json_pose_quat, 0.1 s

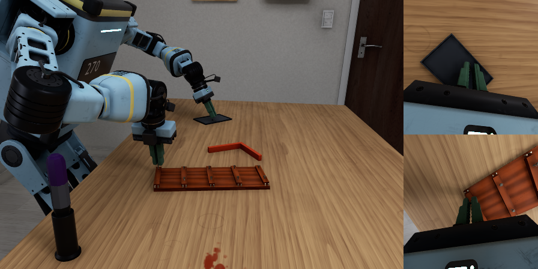R 351 -202 47, 3 21 -98, 99 -13 0, 6. L 458 363 32, 46 -11 -88, -23 -97 0, 9. Base. Camera 581 -1079 431, -11 94 -32, 99 12 1
{"right": {"position": [0.351, -0.202, 0.047], "rotation": [0.069, -0.749, -0.654, -0.080], "gripper": 0.006}, "left": {"position": [0.458, 0.363, 0.032], "rotation": [0.030, 0.963, -0.112, 0.242], "gripper": 0.009}, "base": [0.000, 0.000, 0.000]}

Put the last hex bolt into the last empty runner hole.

{"right": {"position": [0.351, -0.203, 0.044], "gripper": 0.000}, "left": {"position": [0.466, 0.362, 0.025], "rotation": [0.029, 0.964, -0.108, 0.242], "gripper": 0.010}}
